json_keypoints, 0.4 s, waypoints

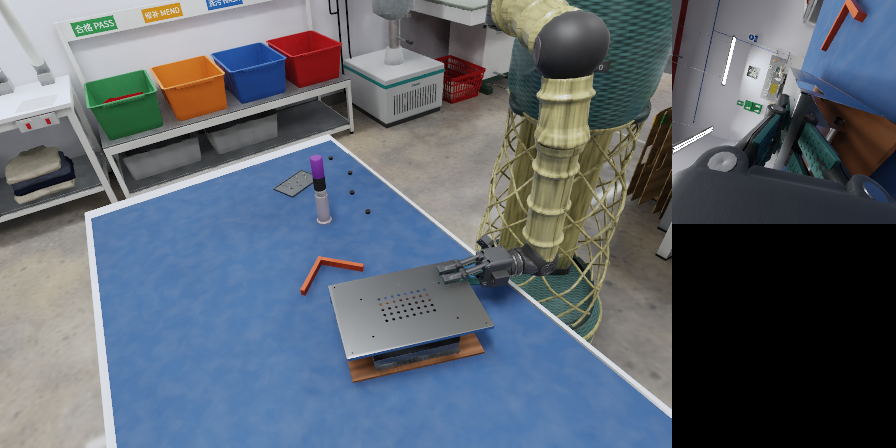R 709 -248 100, 56 -83 3, 0 -4 -100, 0. Base. Camera 1439 -154 831, -71 -35 -61, -38 92 -9
{"arm": {"points": [641.8, -148.8, 96.5, 708.7, -247.9, 110.3, 708.7, -248.7, 90.1]}, "base": [0.0, 0.0, 0.000]}

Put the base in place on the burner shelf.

{"arm": {"points": [640.0, -150.2, 91.8, 707.6, -248.7, 106.7, 707.7, -249.6, 86.4]}}
